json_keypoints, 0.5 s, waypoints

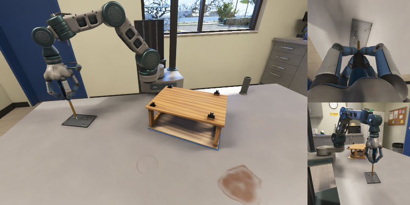R 372 -471 151, 0 0 -100, 61 -79 1, 19, tips 0 -19 155, 19 0 155, 0 19 155, -19 0 155. Base. Camera 1024 -125 448, -86 10 -51, 14 99 -4
{"arm": {"points": [371.5, -471.0, 271.0, 360.0, -456.2, 150.9, 383.7, -486.7, 151.1], "thumb": [0.0, -19.0, 155.2], "index": [18.9, 0.0, 155.2], "middle": [0.0, 18.7, 155.3], "ring": [-18.7, 0.0, 155.0]}, "base": [0.0, 0.0, 0.000]}

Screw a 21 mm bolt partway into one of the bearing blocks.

{"arm": {"points": [373.5, -449.3, 261.6, 364.2, -442.5, 141.6, 382.6, -457.4, 141.6], "thumb": [1.0, -1.9, 146.1], "index": [-12.1, 2.0, 134.2], "middle": [3.0, -15.3, 131.3], "ring": [17.3, 2.0, 126.1]}, "base": [0.1, 0.0, 0.000]}
